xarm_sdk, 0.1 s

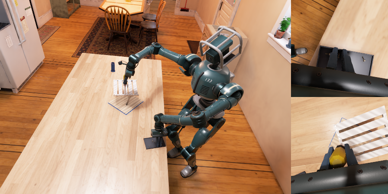R 554 -366 276, 26 -13 -96, -47 -88 0, 28. L 491 126 18, 12 42 -90, 96 -28 0, 12. Base. Camera 1070 781 1180, -41 -65 -64, -88 47 9
right.set_servo_cartesian([554.2, -366.2, 276.2, -179.7, -17.1, -28.0])
right.set_gripper_position(213)
left.set_servo_cartesian([491.0, 125.7, 18.2, 179.9, -25.9, 73.6])
left.set_gripper_position(90)
base.move(0.0, 0.0, 0.0)

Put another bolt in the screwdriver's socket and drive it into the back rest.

right.set_servo_cartesian([554.1, -366.0, 276.2, -179.8, -17.2, -28.0])
right.set_gripper_position(112)
left.set_servo_cartesian([490.8, 125.7, 17.1, 179.8, -25.8, 73.6])
base.move(-0.1, -0.2, 0.0)
